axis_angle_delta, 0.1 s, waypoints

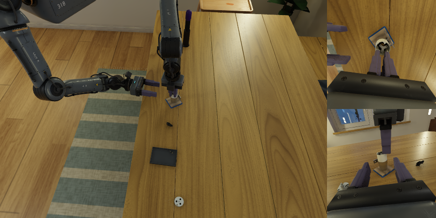R 451 36 79, 93 38 -3, 38 -92 5, 60. L 544 52 91, 2 7 -100, 95 30 4, 11. Base. Camera 882 -542 918, -32 48 -81, 83 55 0

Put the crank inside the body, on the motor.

right rotation: -0.11 0.71 0.69 0.5
left position: 0.0 0.0 1.9; rotation: -0.14 -0.22 -0.96 0.8
base: 0.0 0.1 0.0
